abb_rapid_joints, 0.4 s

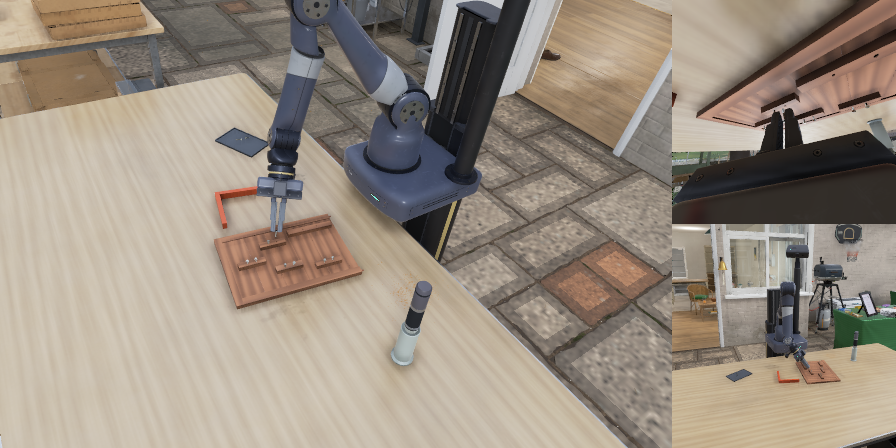R joints 15 50 117 93 38 16, 442 37 810, 37 53 -76, -86 50 -7, 6. Torso joints 500. Base. Camera 844 817 1641, -44 -59 -68, -84 54 8
MoveAbsJ [15.1,49.6,116.5,92.6,37.7,15.5], vmax, fine, tool0;
g_MoveTo 6.0;
Set_torso [500.0];
Set_base [0.0,0.0,0.0];

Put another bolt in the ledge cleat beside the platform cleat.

MoveAbsJ [13.6,51.0,114.6,89.9,37.5,20.9], vmax, fine, tool0;
g_MoveTo 0.3;
Set_base [0.1,-0.1,0.0];
